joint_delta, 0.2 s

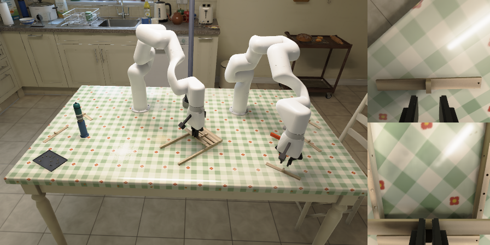R joints 71 22 -27 117 14 44 85, 416 37 80, 0 0 -100, -76 -65 0, 7. L joints -13 29 0 103 0 48 -51, 611 466 77, -1 0 -100, -61 -79 0, 24. Camera 1507 12 891, -82 -3 -57, -4 100 1

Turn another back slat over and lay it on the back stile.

R493521509501511481493493
